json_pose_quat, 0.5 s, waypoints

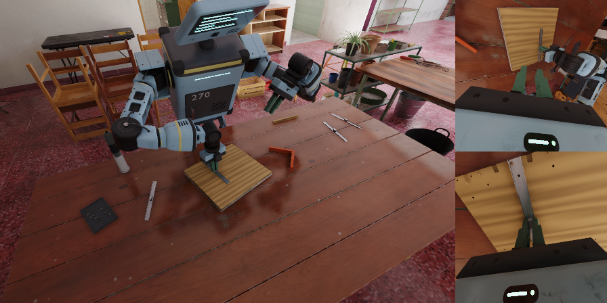R 387 -106 37, 0 0 -100, -27 96 0, 7. L 404 156 290, 0 -57 -82, 0 -82 57, 19. Base. Camera 1071 -325 766, -69 29 -66, 41 91 -3
{"right": {"position": [0.387, -0.106, 0.037], "rotation": [0.001, -0.138, 0.990, 0.000], "gripper": 0.007}, "left": {"position": [0.404, 0.156, 0.290], "rotation": [0.301, 0.954, -0.002, -0.001], "gripper": 0.019}, "base": [0.000, 0.000, 0.000]}

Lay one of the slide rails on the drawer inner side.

{"right": {"position": [0.387, -0.106, 0.033], "rotation": [0.000, -0.134, 0.991, 0.004], "gripper": 0.000}, "left": {"position": [0.404, 0.157, 0.290]}}
